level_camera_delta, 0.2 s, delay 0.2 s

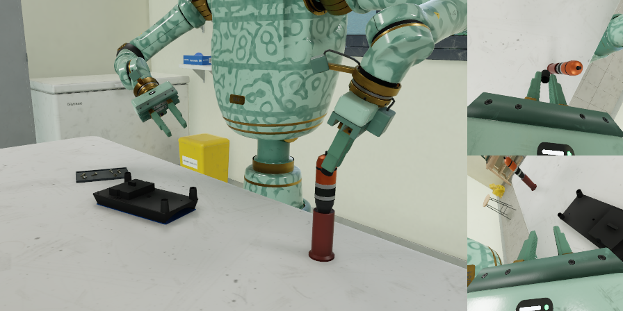R -144 215 1100, 57 57 -59, -82 42 -38, 34. L 159 189 693, -30 90 31, 56 -10 83, 17. Base. Camera 395, 0 25 97, 100 0 0

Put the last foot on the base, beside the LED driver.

R474457554504527420500 L433450553519499517483 B500500500
